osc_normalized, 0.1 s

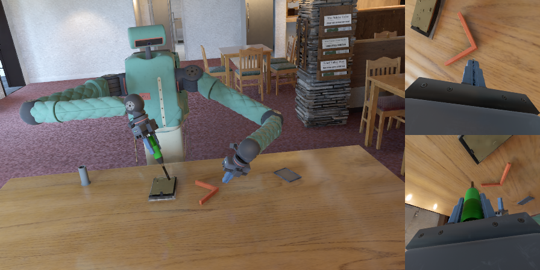R 750 51 255, 23 32 -92, -86 51 -4, 35. L 767 342 84, -33 -46 -83, -18 89 -43, 2. Base. Camera 2022 223 828, -92 2 -38, 6 100 -8

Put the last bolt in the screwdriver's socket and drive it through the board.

[0.000, 0.000, 0.000, 0.000, 0.000, 0.000, 0.99, 0.041, -0.130, 0.008, 0.008, 0.123, 0.124, 0.94, 0.000, 0.000, 0.000]
